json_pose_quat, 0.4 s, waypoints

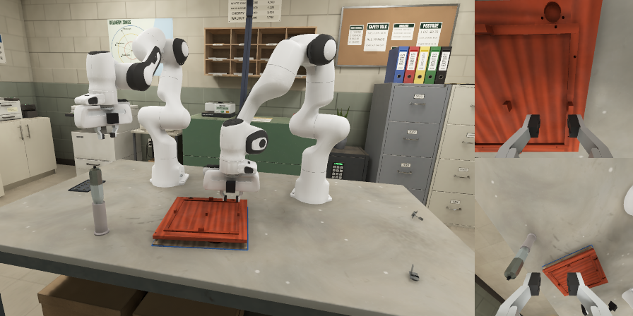R 431 -399 309, 0 0 -100, -94 34 0, 32. L 382 56 98, -7 -2 -100, -16 99 -1, 34. Camera 1290 263 494, -95 -20 -25, -21 98 3
{"right": {"position": [0.431, -0.399, 0.309], "rotation": [0.002, -0.575, 0.818, 0.001], "gripper": 0.032}, "left": {"position": [0.382, 0.056, 0.098], "rotation": [0.035, 0.079, -0.996, 0.005], "gripper": 0.034}}

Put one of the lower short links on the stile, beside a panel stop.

{"right": {"position": [0.431, -0.398, 0.309]}, "left": {"position": [0.433, 0.193, 0.112], "rotation": [0.028, 0.070, -0.997, 0.004]}}
